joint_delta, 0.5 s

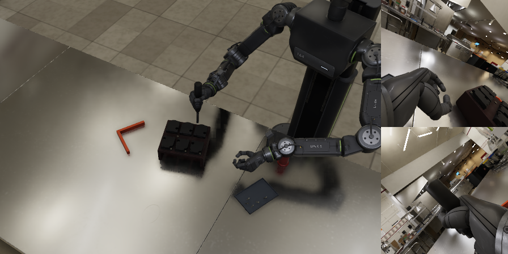R joints 20 30 -20 105 -11 -19 131, 631 -173 263, 64 76 8, 75 -65 14, 0, tips 30 55 86, 16 30 60, 5 28 60, -7 25 56, -18 25 53. L joints 55 34 -80 87 -1 -20 147, 626 16 104, 25 -89 -37, -95 -30 7, 3, tips 15 -28 90, 15 -50 92, 5 -36 62, -8 -34 55, -18 -32 50. Torso joints 688. Base. Camera 1361 515 1326, -45 -46 -76, -71 71 0

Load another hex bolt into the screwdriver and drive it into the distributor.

R482489508493489517495500t498504498i502507486m500509489r499512486l500510484 L500500500500500500500501t500500500i500500500m500500500r500500500l500500499 B500500500
